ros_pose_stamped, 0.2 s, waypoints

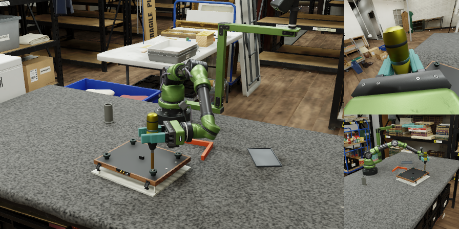R 593 191 196, 65 -76 1, -76 -65 0, 41. Camera 1615 794 731, -84 -41 -36, -44 90 1
pose: {position: {x: 0.5930, y: 0.1906, z: 0.1956}, orientation: {x: 0.638, y: -0.296, z: 0.645, w: 0.300}}
gripper: {position: 0.0411}

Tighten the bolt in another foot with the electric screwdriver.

pose: {position: {x: 0.5930, y: 0.1906, z: 0.1959}, orientation: {x: 0.638, y: -0.296, z: 0.644, w: 0.299}}
gripper: {position: 0.0315}
